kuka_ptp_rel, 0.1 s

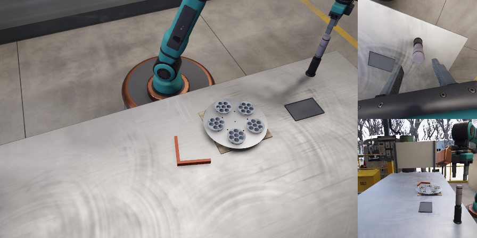R joints -75 15 74 0 91 22, 248 721 272, 1 0 -100, -81 59 -1, 62. Base. Camera 1384 88 1046, -63 -1 -78, -2 100 0

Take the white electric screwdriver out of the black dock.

PTP_REL {A1 0.03, A2 0.03, A3 0.43, A4 0.00, A5 -0.46, A6 -0.03}
